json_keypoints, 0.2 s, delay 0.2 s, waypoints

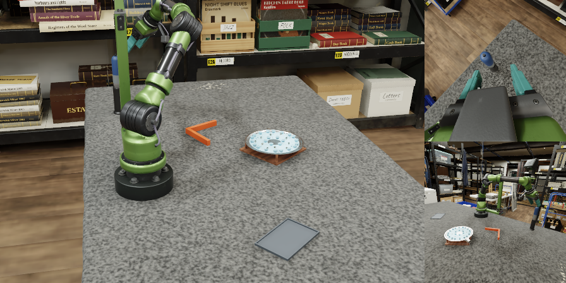R 25 571 1027, -50 40 -77, 62 78 0, 66. Camera -90 -1337 1534, 19 88 -43, 98 -21 1
{"arm": {"points": [84.3, 523.2, 1119.1, -2.3, 537.6, 1026.5, 51.8, 605.1, 1026.9]}}

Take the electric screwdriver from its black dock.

{"arm": {"points": [63.8, 540.5, 1098.4, -25.3, 534.3, 1007.4, 11.1, 612.8, 1007.5]}}
